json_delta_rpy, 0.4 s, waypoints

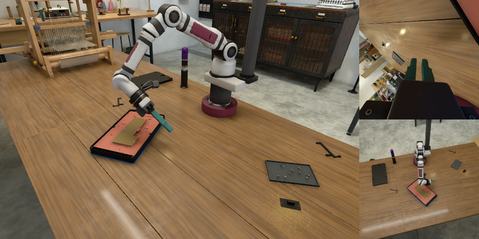R 368 70 78, -33 70 -64, -42 -71 -57, 10. Camera 803 615 538, -57 -64 -52, -75 66 1

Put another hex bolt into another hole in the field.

{"arm": {"position": {"x": -18.5, "y": 80.8, "z": -3.4}, "rotation": {"roll": -4.6, "pitch": -11.3, "yaw": 29.5}}}
